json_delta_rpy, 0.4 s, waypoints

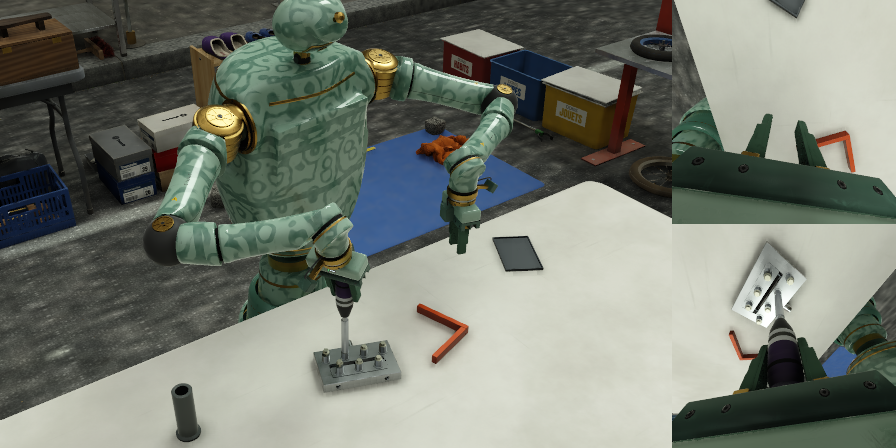R 424 -208 192, -11 32 -94, -94 -34 0, 37. L 412 172 123, 0 0 -100, 90 -44 0, 32. Base. Camera 1303 -1056 1132, -62 58 -54, 69 72 -1

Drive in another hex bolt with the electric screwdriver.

{"right": {"position": {"x": -0.3, "y": -1.0, "z": -5.2}, "rotation": {"roll": -0.1, "pitch": 0.1, "yaw": 0.0}, "grip": 0.25}, "left": {"position": {"x": 0.4, "y": 0.0, "z": -0.1}}, "base": {"forward": -0.1, "left": 0.0, "turn_left": 0.0}}
